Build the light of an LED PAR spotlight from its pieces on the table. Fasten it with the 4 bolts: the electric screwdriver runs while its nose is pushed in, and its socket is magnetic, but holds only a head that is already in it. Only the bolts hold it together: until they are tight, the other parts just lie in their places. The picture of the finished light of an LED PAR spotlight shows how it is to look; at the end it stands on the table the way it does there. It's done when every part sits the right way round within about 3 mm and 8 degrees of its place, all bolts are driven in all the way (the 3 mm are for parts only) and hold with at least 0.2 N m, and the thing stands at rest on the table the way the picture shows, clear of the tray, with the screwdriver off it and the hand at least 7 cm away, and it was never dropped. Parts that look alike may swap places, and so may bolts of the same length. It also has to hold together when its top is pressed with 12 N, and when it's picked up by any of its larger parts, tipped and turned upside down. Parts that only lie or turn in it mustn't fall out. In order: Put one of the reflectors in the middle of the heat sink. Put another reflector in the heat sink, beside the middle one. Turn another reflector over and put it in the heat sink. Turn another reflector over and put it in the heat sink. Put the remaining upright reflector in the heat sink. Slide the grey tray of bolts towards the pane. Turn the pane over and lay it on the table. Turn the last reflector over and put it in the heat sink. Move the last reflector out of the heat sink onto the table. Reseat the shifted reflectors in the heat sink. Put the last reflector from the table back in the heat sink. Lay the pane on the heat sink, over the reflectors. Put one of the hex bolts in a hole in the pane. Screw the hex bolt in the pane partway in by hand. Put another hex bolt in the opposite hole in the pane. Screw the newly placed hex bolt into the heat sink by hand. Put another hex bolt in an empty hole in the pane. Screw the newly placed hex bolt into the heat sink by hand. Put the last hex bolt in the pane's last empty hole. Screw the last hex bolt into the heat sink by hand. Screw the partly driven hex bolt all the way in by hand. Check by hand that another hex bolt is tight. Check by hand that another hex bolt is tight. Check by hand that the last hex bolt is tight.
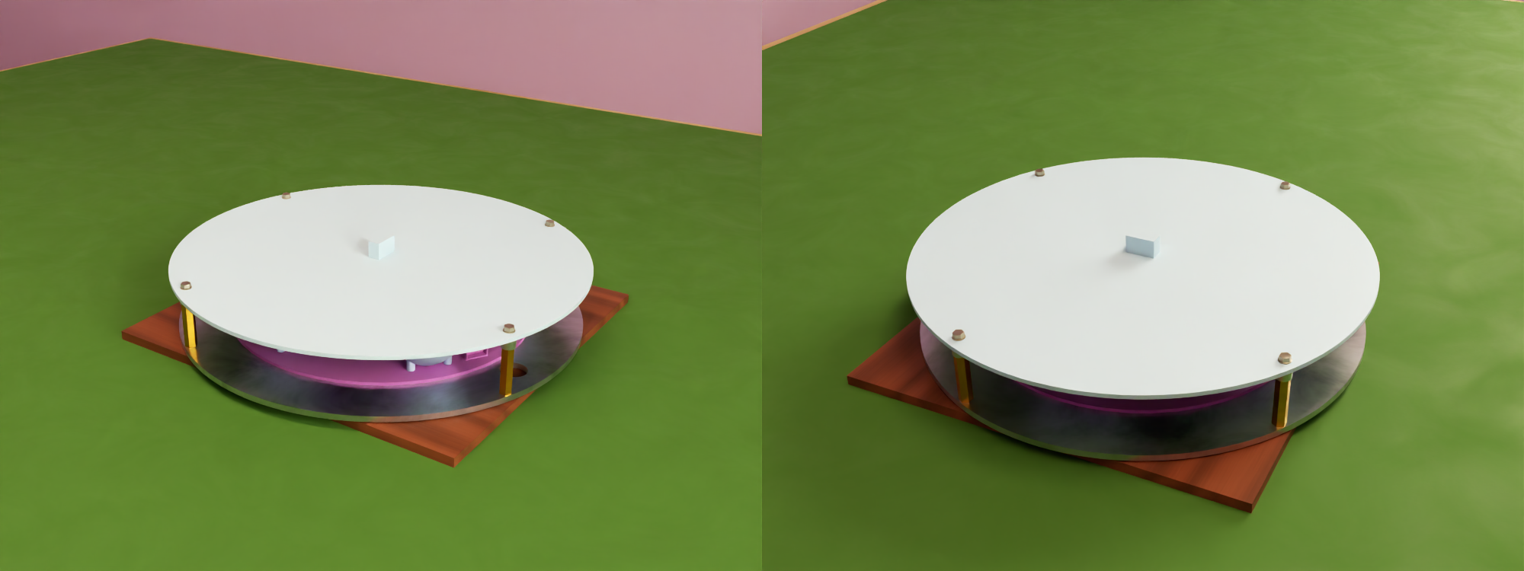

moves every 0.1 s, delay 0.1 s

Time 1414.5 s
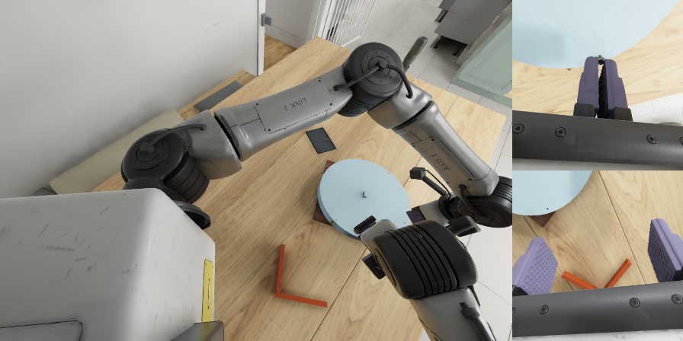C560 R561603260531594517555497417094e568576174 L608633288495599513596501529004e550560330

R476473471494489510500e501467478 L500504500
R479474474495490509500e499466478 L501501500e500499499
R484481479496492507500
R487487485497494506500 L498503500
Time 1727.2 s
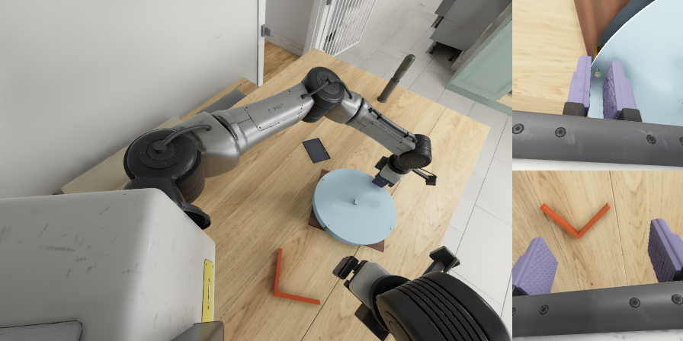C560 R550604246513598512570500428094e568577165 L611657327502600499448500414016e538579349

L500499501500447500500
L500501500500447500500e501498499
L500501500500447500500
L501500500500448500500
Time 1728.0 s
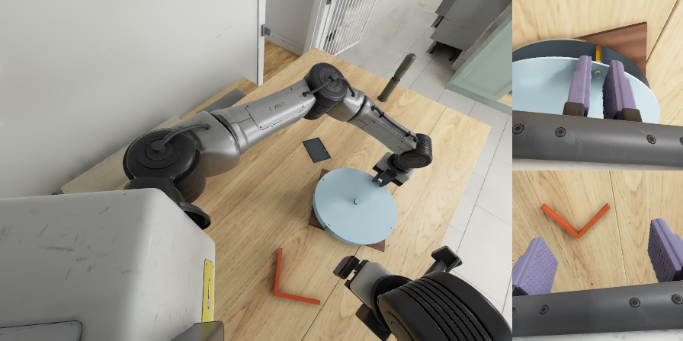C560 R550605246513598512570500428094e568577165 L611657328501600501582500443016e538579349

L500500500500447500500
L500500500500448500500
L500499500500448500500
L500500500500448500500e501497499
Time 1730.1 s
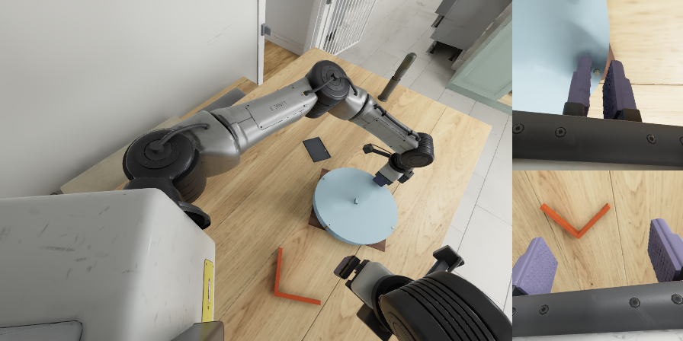C560 R550604246513598512570500428094e568576165 L611656328499600501579500562016e539577348

hold
hold
hold
hold
L500500501500502500500
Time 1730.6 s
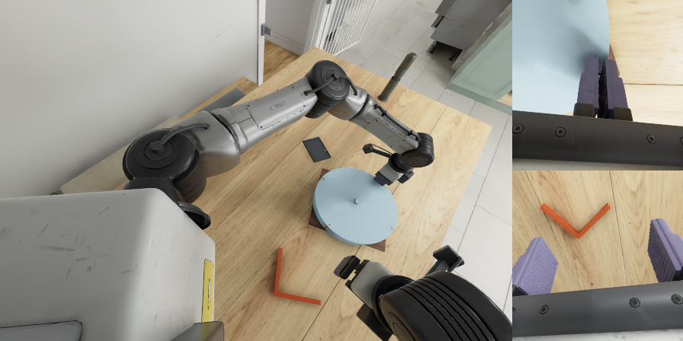C560 R550604246513598512570500428094e568576165 L611656328499600500579501562005e539577348

L500501501500520500500
L500501501500541500500e500501500
L500501500500554499500
L500501500500556499500
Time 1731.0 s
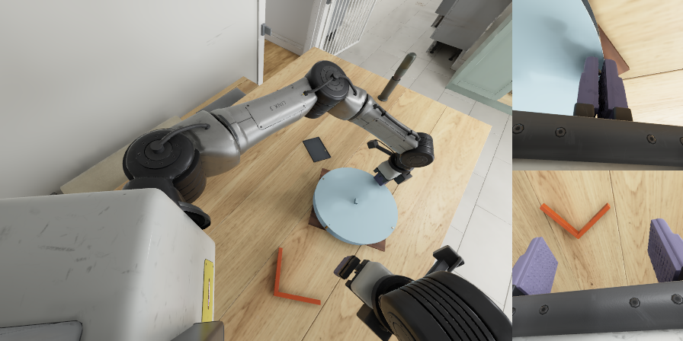C560 R550604246513598512570500428094e568576165 L611656328500600501598500518005e538578349

L500501501500556500500e500501499
L500501501501557500500
L501501501501557500500
L501501501500557500500
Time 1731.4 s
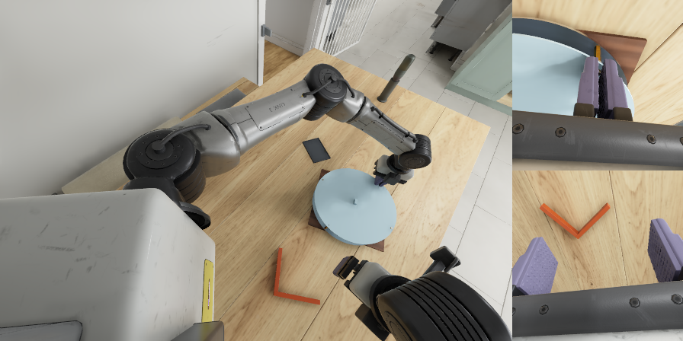C560 R550605246513598512570500428094e568577164 L611658328501600501581500441005e538580349

L501501501500556500500e500501500
L501501501500556500500
L501501501500557500500
L501501501500556499500e500501500
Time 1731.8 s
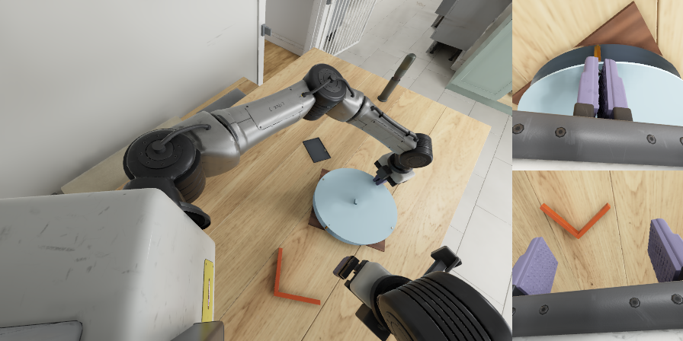C560 R550605246513598512570500428094e568577165 L611657328501600500514499401005e538580349

L501501500500556499500
L501501500501556500500
L500501500501557500500e501501499
L500501500500557500500
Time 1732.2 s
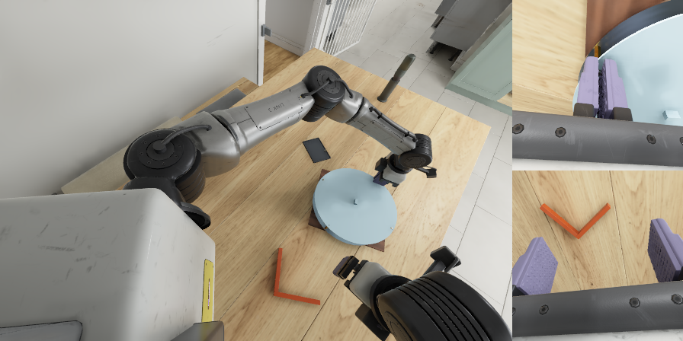C560 R550605246513598512570500428094e568577165 L611658327501600499438500421004e538581349

L500501500500557500500
L500501500500556500500e500501500
L500501500500556500500
L500501500500556500500
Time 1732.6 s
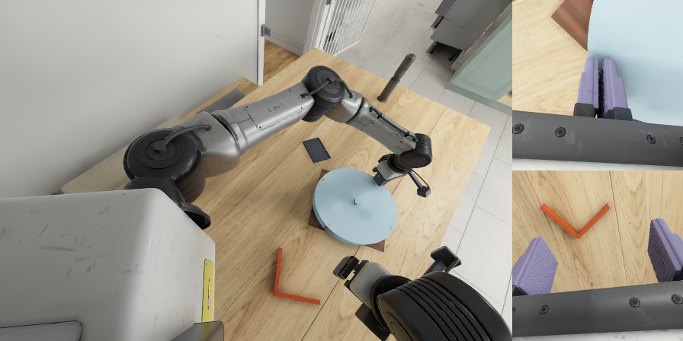C560 R550605246513598512570500428094e568577164 L611657327500600498401500490004e537581349

L500501500500556500500e500500500
L499501500500556500500
L499501500500557500500
L500501500500557500500e500500500
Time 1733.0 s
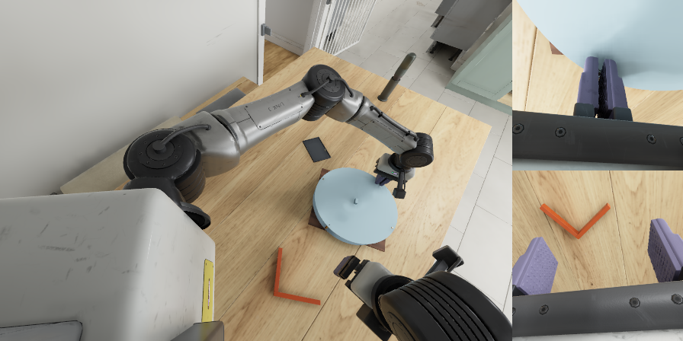C560 R550604246513598512570500428094e568576165 L610657328499600498424500565004e537581349

L500501500500556500500
L499501500500553500514
L499501500500536500511
L499501500500515500500
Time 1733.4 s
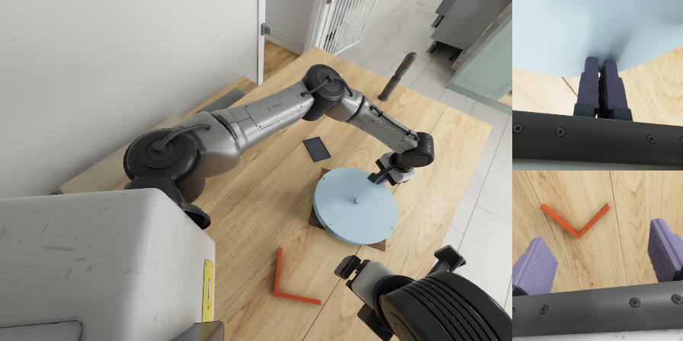C560 R550603246513598512570500428094e568576165 L610656328499600499484501599004e537581349

hold
hold
L501500500
L501500500500498500500
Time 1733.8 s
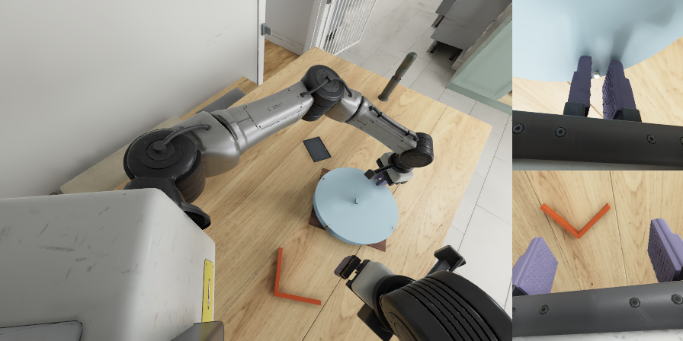C560 R550603246513598512570500428094e568576165 L610656328499600499486501599015e537581349

L500499500500483500500e501496498
L500498500500464500500
L501498500500454500500
L500501500500452500500e501500500
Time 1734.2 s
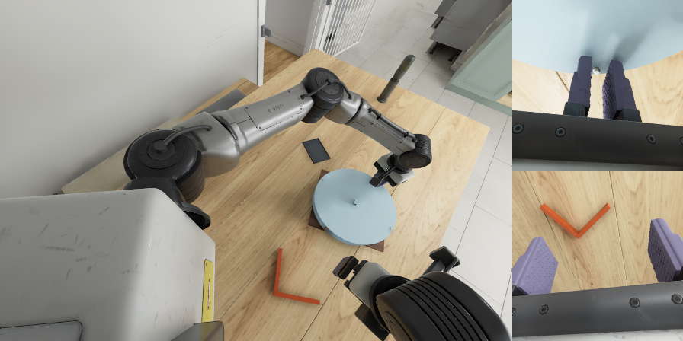C560 R550606246513598512570500428094e568577164 L610658328499600499447501585015e537582349

L499500500500452500500
L500499500500451500500
L500500500500451500500e500498500
L500501499500451500500
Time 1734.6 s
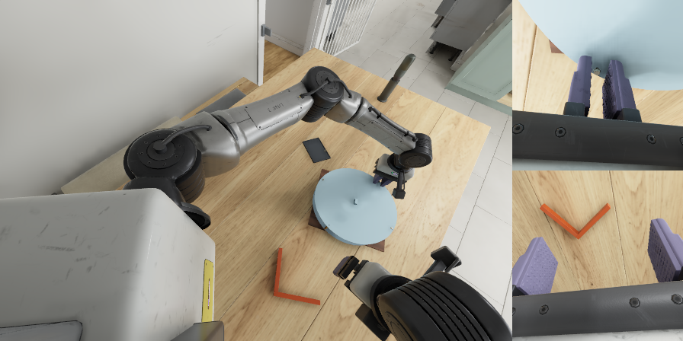C560 R550605246513598512570500428094e568577164 L610657328500600498405500531015e537581349

L500500500500451500500
L500500500500452500500
L500500500500452500500e501498499
L500500499500453500500
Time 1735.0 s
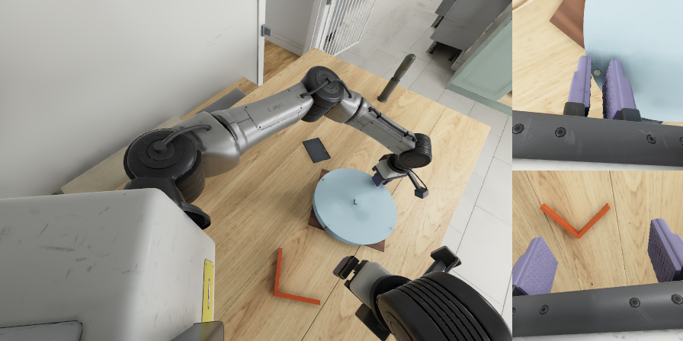C560 R550605246513598512570500428094e568577164 L611658327501600498407500463015e537581349

L501500500500469500500
L500501500500487500500
hold
hold
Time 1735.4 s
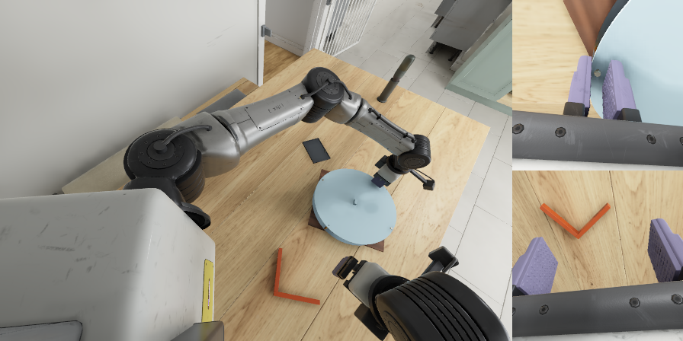C560 R550606246513598512570500428094e568577164 L611658327502600498422500438015e537582349

hold
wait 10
L500500500500496500500
L500499500500489500500
L500499500500476500500
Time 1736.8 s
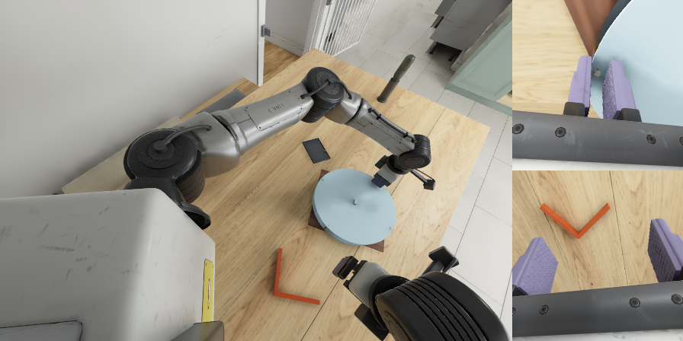C560 R550606246513598512570500428094e568577164 L611658327502600499426500433015e537582349

L500500500500461500500
L500501500500451500500e501498499
L500500500500448500500
L500499500500448500500
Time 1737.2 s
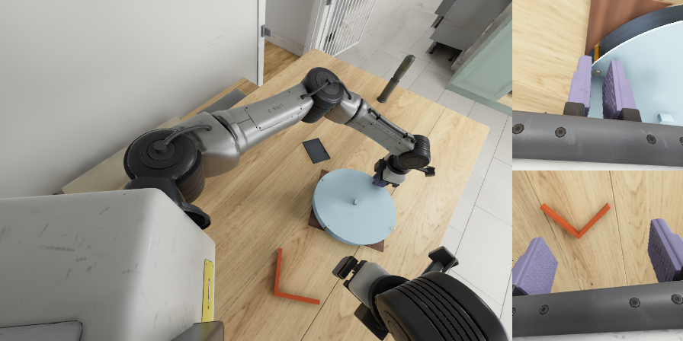C560 R550606246513598512570500428094e568578164 L611659328502600500480500402015e537582349

L499500500500447500500
L499501500500447500500e500498500
L500500500500447500500
L501499500499448500500
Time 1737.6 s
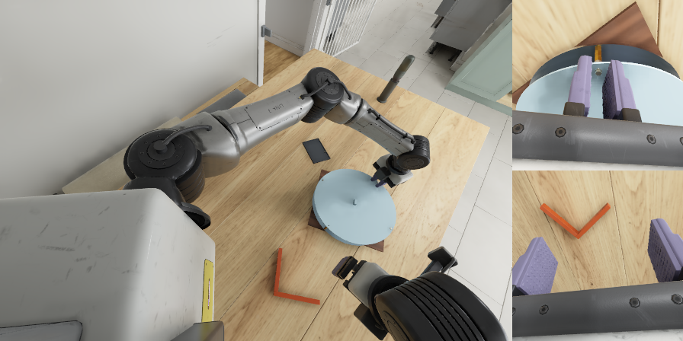C560 R550606246513598512570500428094e568578164 L611659328502600501553500415015e537582349

L500500500499448500500e501499500
L500501501500447500500
L500500500500447500500
L500500500500448500500e501498500
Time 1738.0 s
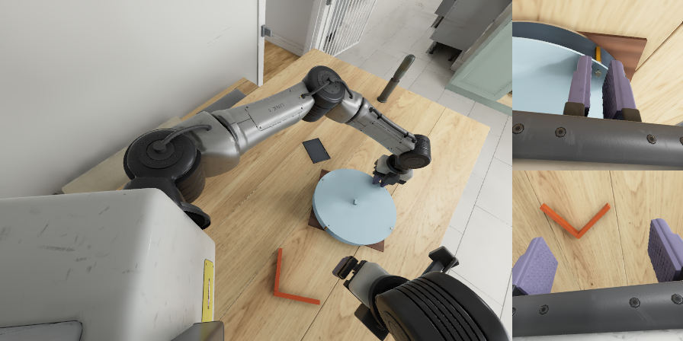C560 R550606246513598512570500428094e568577164 L611658328501600501597500474015e537581349

L499500500500448500500
L500500500500448500500
L500500500500447500500
L500501500500460500500e501498498
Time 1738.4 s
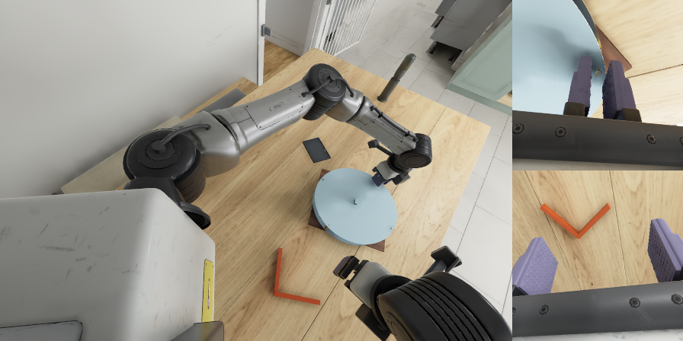C560 R550605246513598512570500428094e568577165 L610657329500600501588500547015e538580349

L500500499500481500500
hold
L500501500500500500500
hold
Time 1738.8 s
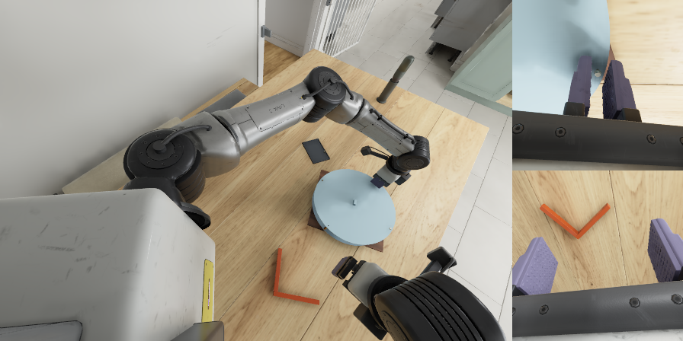C560 R550606246513598512570500428094e568578164 L610659328499600501579500561015e538581348

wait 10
L500500500500500500484
hold
hold
hold
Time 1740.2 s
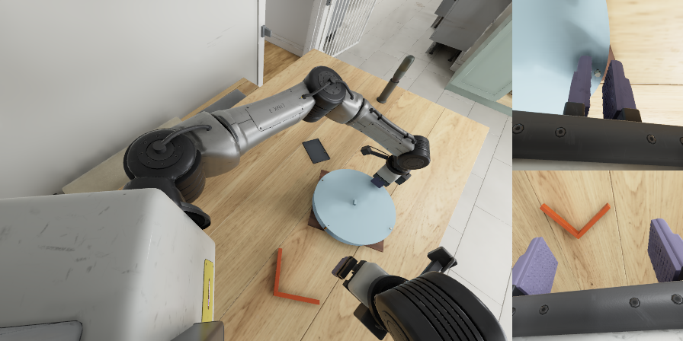C560 R550606246513598512570500428094e568578164 L610659328499600501579500561015e538581348

hold
hold
L500500500500501500500
L500501500500518500500
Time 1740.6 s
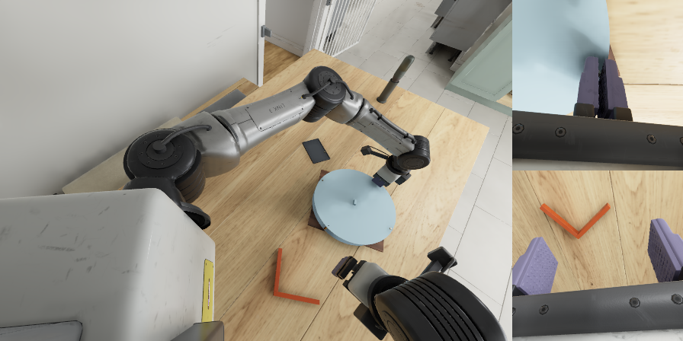C560 R550606246513598512570500428094e568578164 L610659328499600501579500561005e538581348

L500501500500539500500
L500502501500553500500
L500501501500556500500e500500500
L500501501500556500500
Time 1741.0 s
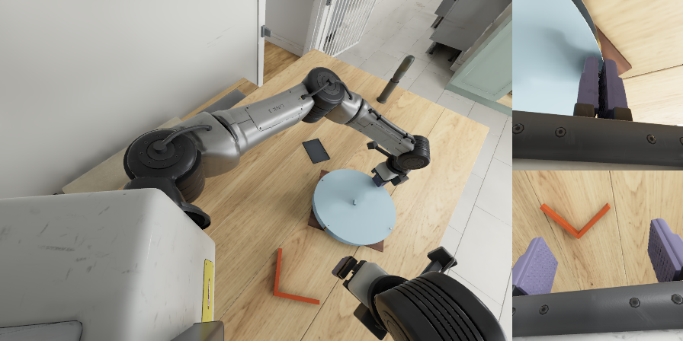C560 R550606246513598512570500428094e568578164 L611659329500600501600500509005e538582349

L500501501501556500500
L500501501501556500500
L500501501500556500500e500500500
L500501501500556500500
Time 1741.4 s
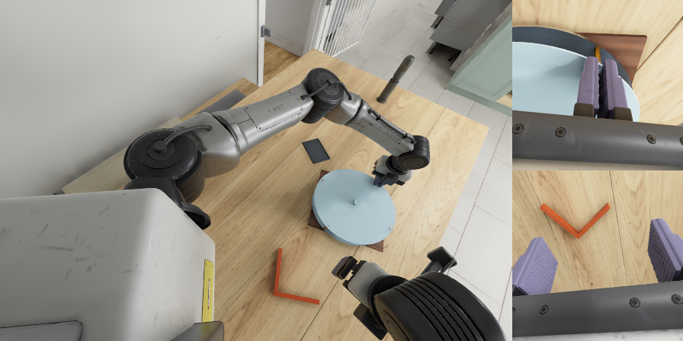C560 R550606246513598512570500428094e568578164 L611659328501600501576500435004e537582349

L500501500500556500500
L500501500501557500500e501500500
L500501500501556500500
L500501500500556500500
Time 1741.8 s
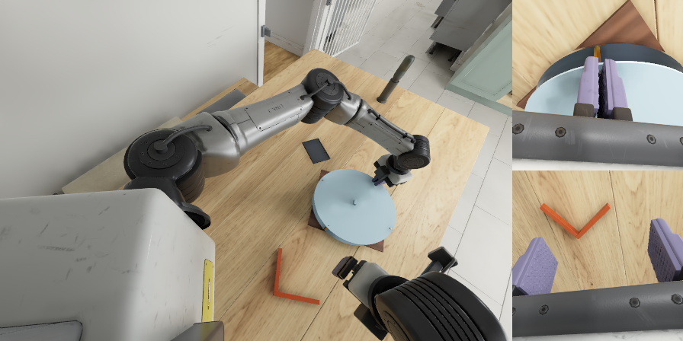C560 R550605246513598512570500428094e568577164 L611658328502600500505500400004e537581349

L500501500500557500500e500501499
L500501500500556500500
L500501500500556500500
L499501500500556500500e500500500
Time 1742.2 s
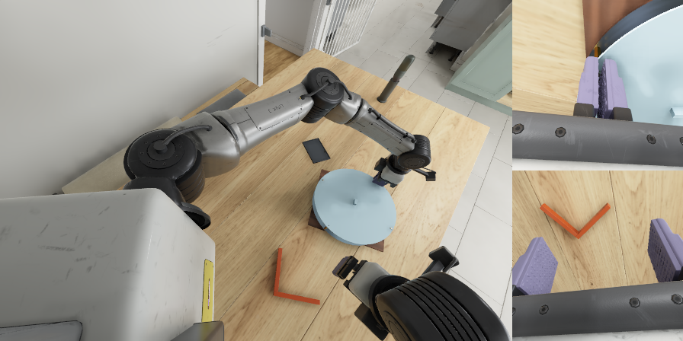C560 R550606246513598512570500428094e568578164 L611659327501600498432500427004e537583349

L499501500500556499500
L499501500500557500500
L499501500500557500500
L499501500500556500500e501499500
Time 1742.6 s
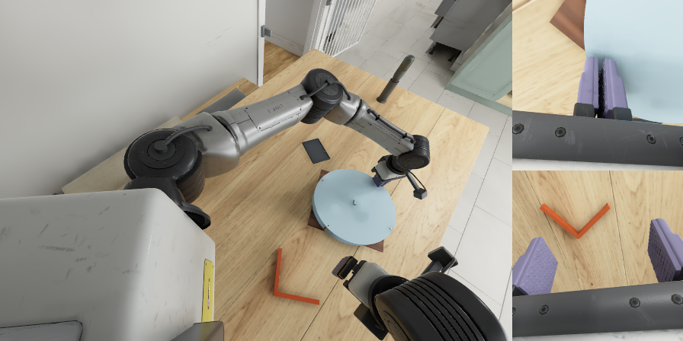C560 R550606246513598512570500428094e568578164 L610659327500600498400500499004e537583349

L499501500500556500500
L499501500501556500500
L499501500500556500500
L499501501500556500500e500499500
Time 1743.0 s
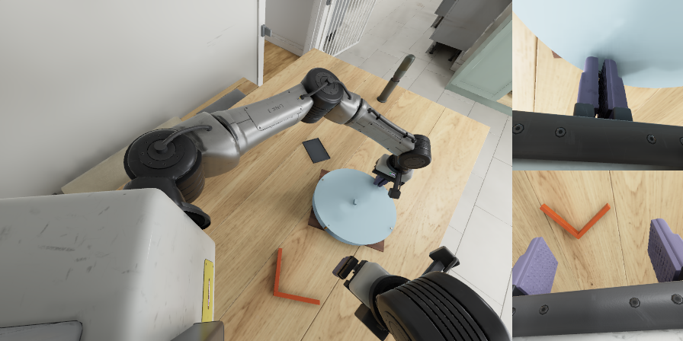C560 R550605246513598512570500428094e568577164 L610658327500600499430501571004e537583349

L499501501500555500514
L499501501500539500511
hold
hold
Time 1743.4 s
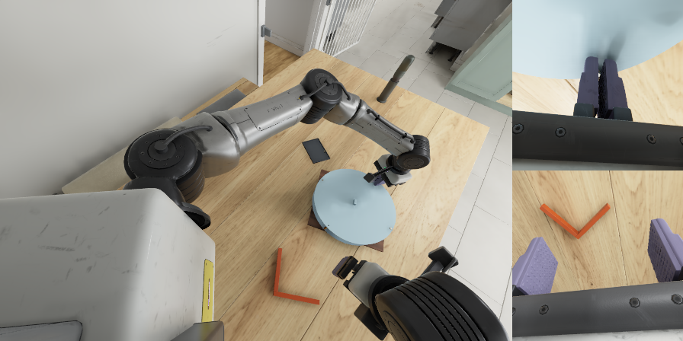C560 R550606246513598512570500428094e568577164 L610659328499600499486501599004e537583349

hold
L500500499500500500500
L500499499500499500500
L501499499500485500500
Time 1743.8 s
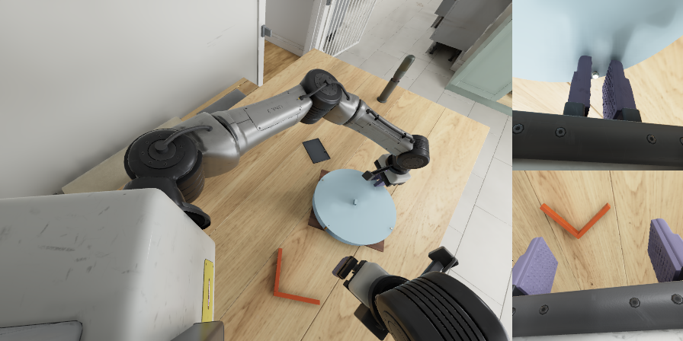C560 R550606246513598512570500428094e568577164 L610659328499600499487501599015e537583349

L501498500500466500500
L501499500500454500500e502497499
L500500501500451500500
L500500501500451500500
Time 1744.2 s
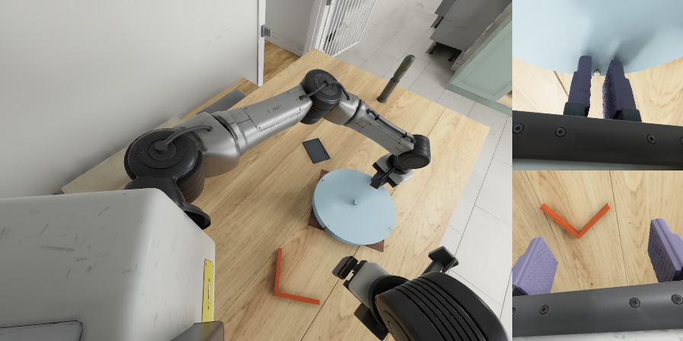C560 R550606246513598512570500428094e568577164 L610659328499600498442501581015e537582349

L500500500500452500500
L500500499500452500500e501498499
L500500499500451500500
L501499500500451500500
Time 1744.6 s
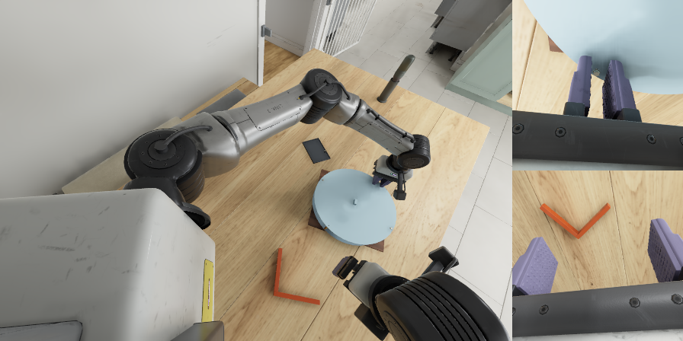C560 R550606246513598512570500428094e568578164 L610659327500600498403501525015e537583349

L500500500500451501500e501499500
L500500499500452500500
L500500499500453500500
L500500500500467500500
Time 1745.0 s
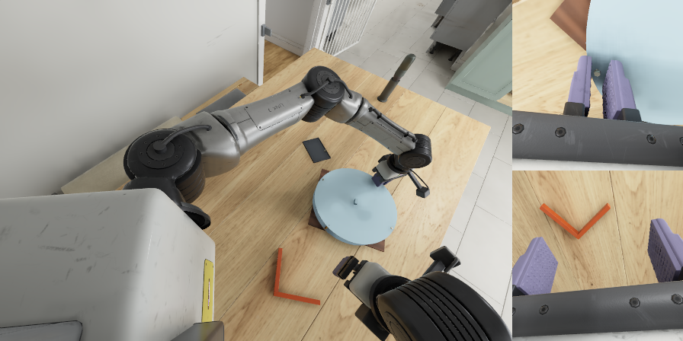C560 R550605246513598512570500428094e568577165 L611657327501600498410500457015e537581349

L500501501500485500500
L500500500
hold
hold
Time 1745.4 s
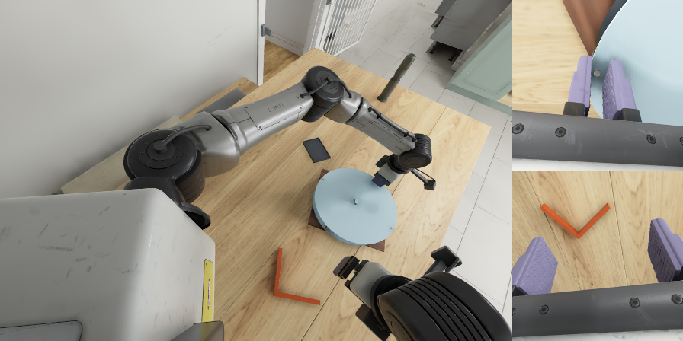C560 R550605246513598512570500428094e568577165 L611657327501600499421500439015e537581349

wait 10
L500500500500499500500
L500500500500494500500
L500500500500486500500
L500500500500471500500
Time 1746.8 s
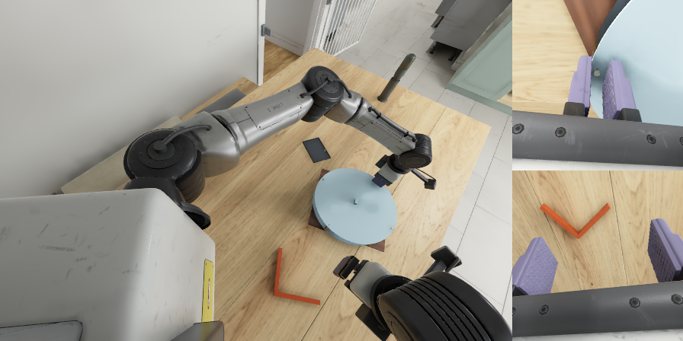C560 R550605246513598512570500428094e568577165 L611657327502600499427500432015e537582349

L500500500500457500500
L500500500500449500500e500498500
L500499500500447500500
L500499500500447500500
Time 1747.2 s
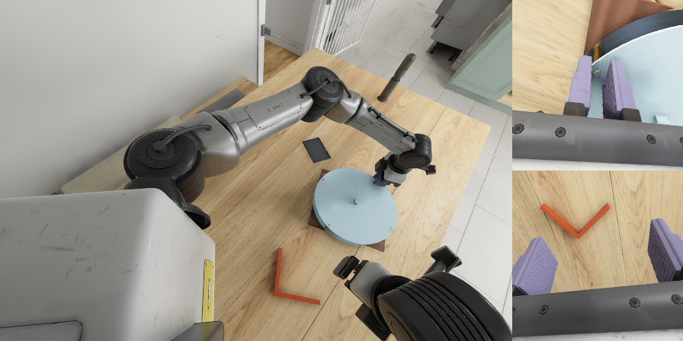C560 R550605246513598512570500428094e568577165 L611657328502600500485500401015e537581349

L500500500500447500500e500498500
L499501501500448500500
L500499500500448500500
L500499500500447500500e500498500
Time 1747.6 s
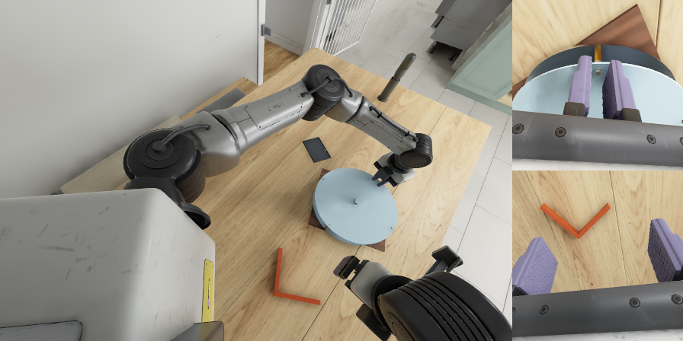C560 R550604246513598512570500428094e568576165 L611657328501600501556500417015e537581349

L500500500500447500500
L500500500500447500500
L500500500500448500500e500498499
L501500500500448499500
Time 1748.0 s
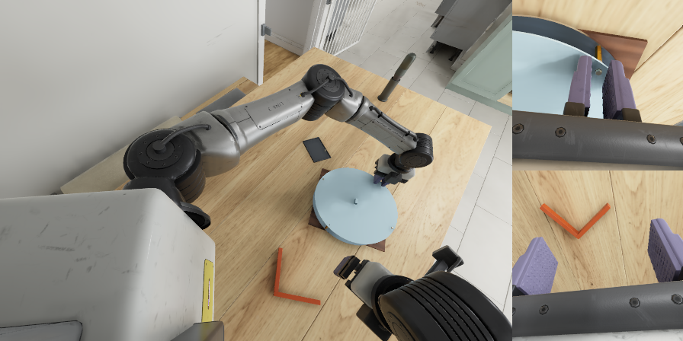C560 R550604246513598512570500428094e568576165 L611657328500600501598500479015e537581349

L501499500500448499500
L500500500500447500500e501499500
L500500500500450500500
L501500500500466500500
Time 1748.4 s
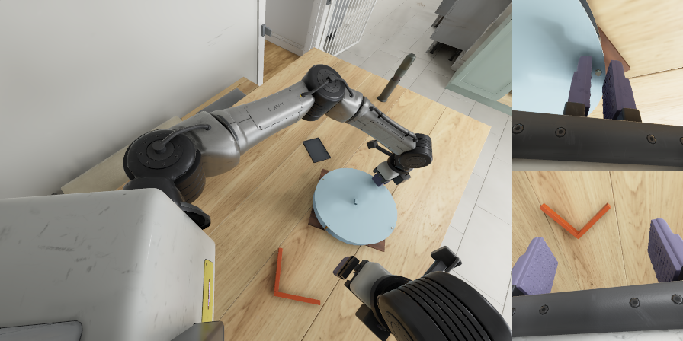C560 R550604246513598512570500428094e568576165 L611656328500600501586500551015e538579349

hold
hold
hold
hold
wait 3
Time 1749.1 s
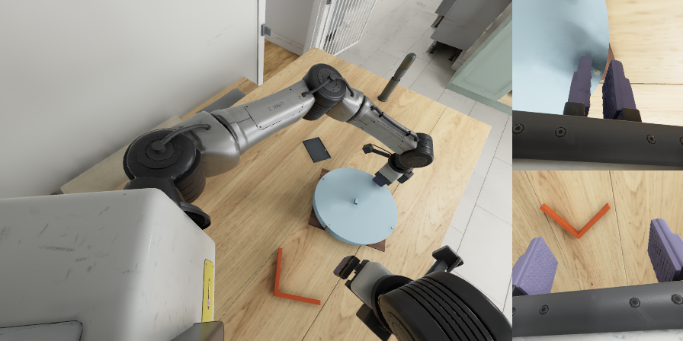C560 R550604246513598512570500428094e568576165 L610657328499600501579500561015e538580349

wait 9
L500501499500500500484
hold
hold
hold
hold
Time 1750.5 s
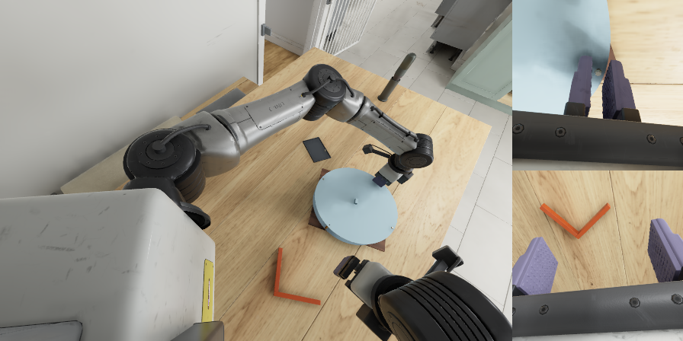C560 R550604246513598512570500428094e568576165 L610657328499600501579500561006e538580349

hold
hold
L500500500500514500500
L500500500500535500500
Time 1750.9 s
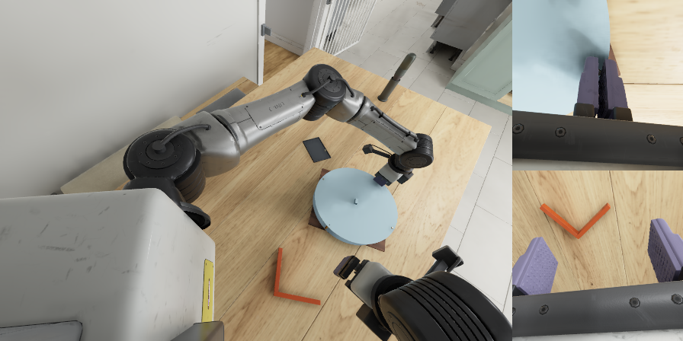C560 R550604246513598512570500428094e568576165 L611657328499600501583500555004e538580349

L500500501500550500500e500499499
L501500501500556500500
L501501501500556500500
L500500501500556500500
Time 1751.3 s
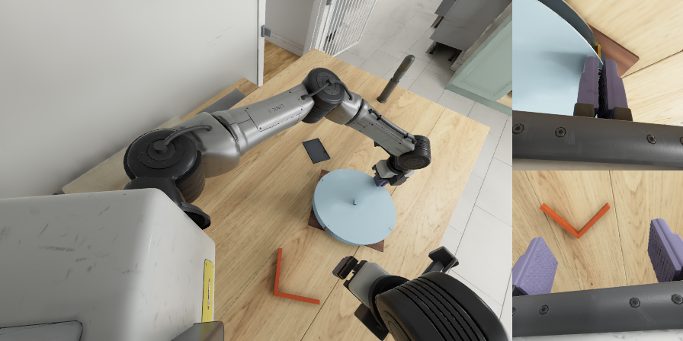C560 R550606246513598512570500428094e568578164 L611659328500600501599500483004e538582349

L500501501500556500500e500499501
L500501500500556500500
L501500500500557500500
L501500500500556499500
